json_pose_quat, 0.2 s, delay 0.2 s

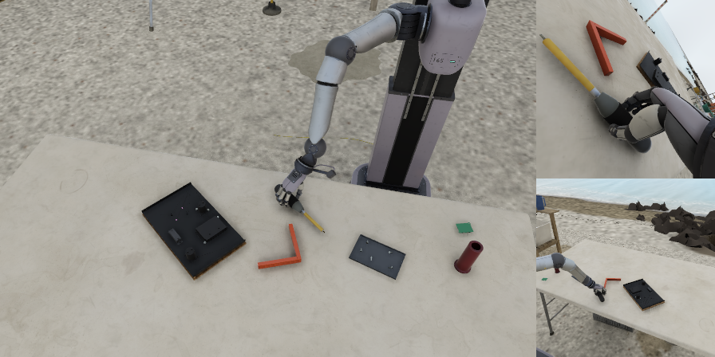R 546 -418 26, 0 0 -100, 77 -64 -1, 36, tips 14 20 104, 17 66 106, 4 72 105, -10 75 102. Base. Camera 1398 -297 1125, -64 -15 -76, -22 98 -1
{"arm": {"position": [0.546, -0.418, 0.026], "rotation": [0.003, -0.904, -0.427, 0.001], "gripper": 0.036, "thumb": [0.014, 0.020, 0.104], "index": [0.017, 0.066, 0.106], "middle": [0.004, 0.072, 0.105], "ring": [-0.010, 0.075, 0.102]}, "base": [0.000, 0.000, 0.000]}

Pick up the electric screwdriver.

{"arm": {"position": [0.546, -0.418, 0.019], "rotation": [0.002, -0.904, -0.427, 0.001], "gripper": 0.028, "thumb": [0.014, 0.031, 0.101], "index": [0.018, 0.058, 0.104], "middle": [0.004, 0.065, 0.104], "ring": [-0.010, 0.064, 0.102]}}
